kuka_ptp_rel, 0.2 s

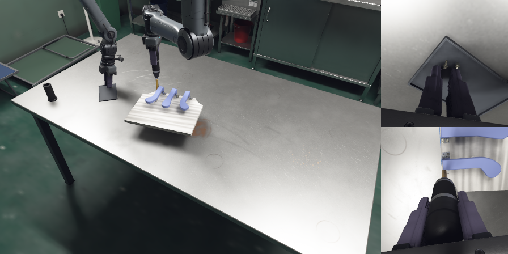R joints -8 10 -55 103 21 -89 -69, 230 1 264, 0 2 -100, -97 -25 0, 36. L joints 36 23 -117 41 -34 -4 -86, 257 330 25, -19 9 -98, -43 -90 0, 13. Torso joints 759. Base. Camera -762 -586 900, 68 28 -68, 39 -92 1

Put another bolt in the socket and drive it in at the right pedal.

R: PTP_REL {A1 -0.22, A2 0.18, A3 0.23, A4 0.12, A5 -0.07, A6 0.14, A7 -0.13}
R: GRIP(0.0)
L: PTP_REL {A1 -0.40, A2 -0.85, A3 -0.08, A4 -1.60, A5 0.13, A6 0.70, A7 -0.20}
